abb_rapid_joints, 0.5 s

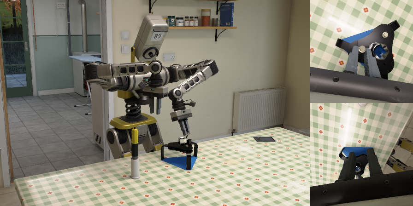R joints 117 51 -102 100 -72 96 -60, 438 -240 297, 0 0 -100, -95 -31 0, 24. L joints 105 6 -114 105 -106 70 -74, 432 -23 146, 41 2 -91, 6 -100 1, 14. Torso joints 389. Base. Camera 1661 -1254 703, -75 62 -23, 64 77 0
T_ROB_R: MoveAbsJ [116.9,50.7,-102.5,99.9,-72.1,95.7,-59.6], vmax, fine, tool0;
T_ROB_R: g_MoveTo 24.0;
T_ROB_L: MoveAbsJ [104.8,6.5,-113.5,104.6,-106.0,69.9,-73.7], vmax, fine, tool0;
T_ROB_L: g_MoveTo 13.5;
Set_torso [389.2];
Set_base [0.0,0.0,0.0];

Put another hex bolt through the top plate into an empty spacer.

T_ROB_L: MoveAbsJ [103.3,6.1,-114.8,104.1,-107.9,69.0,-72.8], vmax, fine, tool0;
T_ROB_L: g_MoveTo 0.0;
